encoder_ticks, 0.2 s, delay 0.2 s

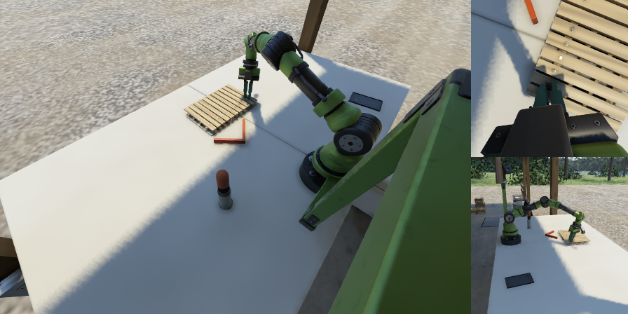R joints 1 65 -47 60 14 110 160, 483 -147 805, -18 29 -94, 86 52 -1, 11. Camera 29 445 1297, 40 -44 -80, -74 -67 0
2056,2785,1515,2728,2209,3305,3870,11

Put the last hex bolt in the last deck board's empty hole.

2052,2773,1512,2739,2204,3302,3862,11
